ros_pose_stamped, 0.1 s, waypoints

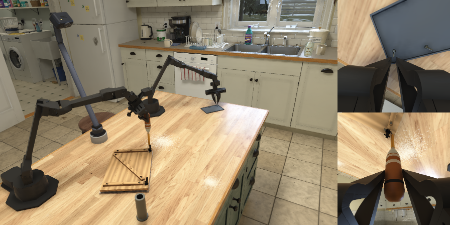R 359 28 212, 26 43 -86, -85 53 0, 31. L 464 766 30, 11 5 -99, -86 -49 -12, 9. Camera 1051 -849 784, -48 76 -44, 86 51 -5
right_pose: {position: {x: 0.3593, y: 0.0277, z: 0.2119}, orientation: {x: -0.469, y: 0.844, z: 0.128, w: 0.227}}
right_gripper: {position: 0.0309}
left_pose: {position: {x: 0.4637, y: 0.7665, z: 0.0300}, orientation: {x: -0.864, y: 0.501, z: -0.034, w: 0.049}}
left_gripper: {position: 0.0086}

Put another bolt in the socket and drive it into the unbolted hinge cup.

right_pose: {position: {x: 0.3602, y: 0.0237, z: 0.2051}, orientation: {x: -0.467, y: 0.845, z: 0.126, w: 0.227}}
right_gripper: {position: 0.0266}
left_pose: {position: {x: 0.4673, y: 0.7610, z: 0.0214}, orientation: {x: -0.863, y: 0.501, z: -0.035, w: 0.050}}
